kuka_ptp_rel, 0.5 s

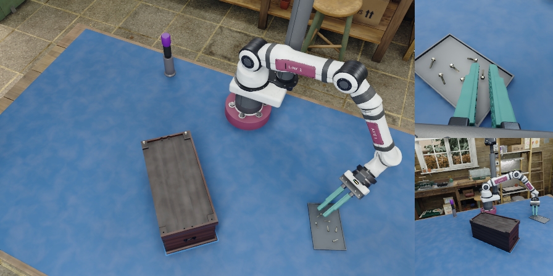R joints -76 68 76 -81 87 -61, 285 357 32, 70 -45 -56, -54 -84 0, 13. Camera 835 221 1068, -51 -24 -82, -42 91 0

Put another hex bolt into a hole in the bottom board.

PTP_REL {A1 0.00, A2 0.79, A3 -0.48, A4 0.01, A5 -0.23, A6 0.35}
